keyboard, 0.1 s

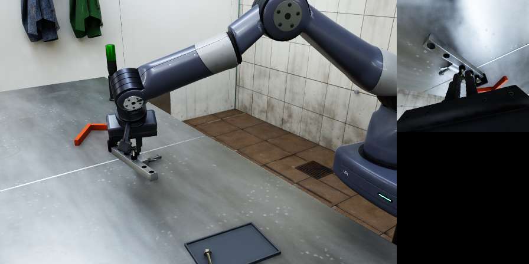R -166 397 837, -11 84 53, -97 3 -25, 14. Base. Camera 1218, 0 39 92, 100 0 0

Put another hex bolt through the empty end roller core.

> f1 x14
